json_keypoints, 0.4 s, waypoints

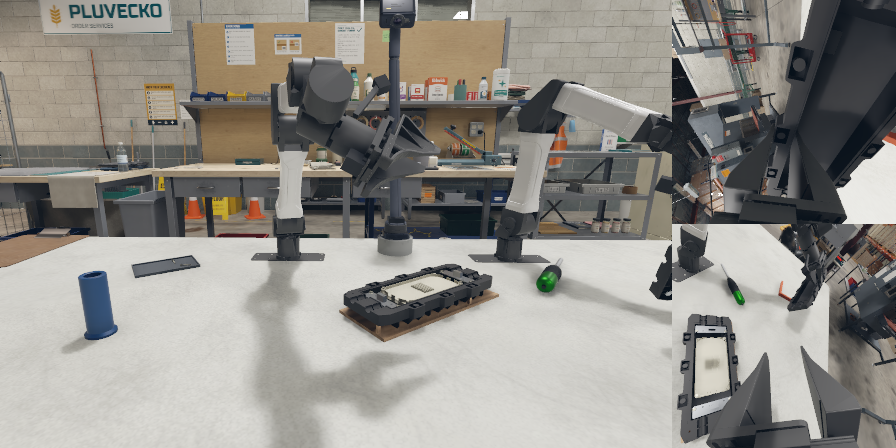R 438 -18 287, 1 89 -46, 68 34 65, 42. L 526 462 206, 90 14 -42, -44 23 -87, 23. Camera 1019 -143 312, -97 -3 -22, -3 100 0
{"right": {"points": [436.8, -124.6, 342.4, 416.6, -28.6, 266.6, 458.5, -7.8, 306.9]}, "left": {"points": [418.5, 445.5, 255.9, 516.6, 467.4, 186.9, 535.6, 457.3, 224.3]}}

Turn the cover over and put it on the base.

{"right": {"points": [436.9, -124.6, 342.4, 416.6, -28.7, 266.7, 458.4, -7.9, 306.8]}, "left": {"points": [446.3, 357.4, 253.0, 560.7, 338.9, 217.7, 563.5, 327.0, 248.3]}}
